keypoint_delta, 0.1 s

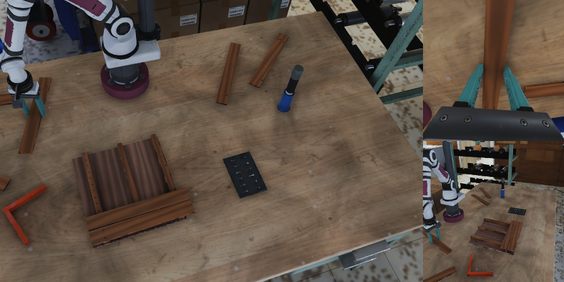R -487 1170 806, 0 100 0, -100 0 0, 41. Camera 1210, 7 85 52, 100 -8 0

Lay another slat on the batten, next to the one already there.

R502480491493500502507500497
